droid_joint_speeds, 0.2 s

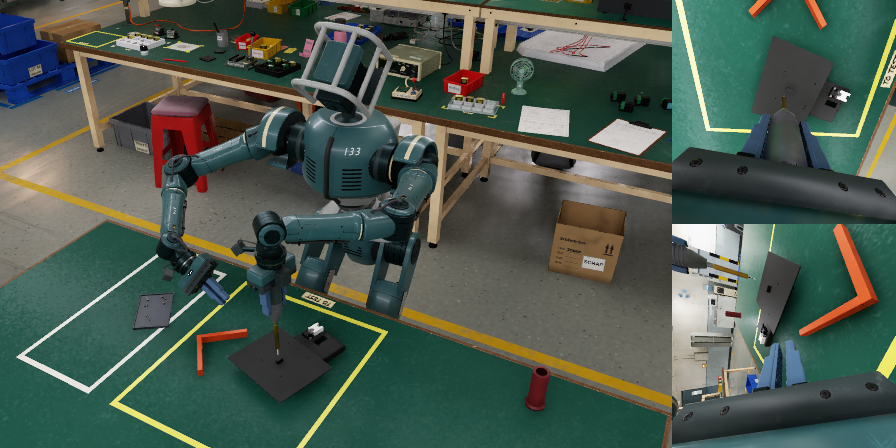R joints 57 55 -76 90 -44 47 -21, 484 -133 97, 9 88 -46, 44 -45 -78, 7. L joints 95 16 -84 59 -90 99 -56, 579 103 234, -1 -1 -100, -98 17 1, 37. Torso joints 353. Base. Camera 1550 816 1202, -74 -42 -53, -49 87 -1

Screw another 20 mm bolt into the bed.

[0.54, 0.07, -0.45, -0.11, -0.33, 0.17, 1.55, 0.92, -0.10, -0.02, -0.06, -0.36, -0.08, -0.13, -0.35, 1.00, 0.000, 0.000, 0.000, 0.00]
